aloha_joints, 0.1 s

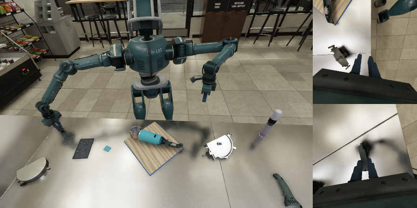R joints 85 87 -132 53 -57 55 75, 240 -725 797, -2 1 -100, -87 50 2, 16. L joints 114 65 -110 116 -80 87 -71, 399 289 1022, -1 0 -100, -87 49 0, 20. Torso joints 412. Base. Camera 1051 -69 1618, -74 7 -67, 14 99 -6
[1.991, 1.137, -1.926, 2.021, -1.397, 1.525, -1.236, 0.18, 1.485, 1.518, -2.304, 0.916, -1.002, 0.964, 1.304, 0.15, 0.412, 0.000, 0.000, 0.000]

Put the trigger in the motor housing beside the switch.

[1.984, 1.138, -1.931, 2.023, -1.405, 1.517, -1.236, 0.18, 1.590, 1.614, -2.220, 1.081, -1.236, 1.039, 1.452, 0.00, 0.416, 0.000, 0.000, 0.000]
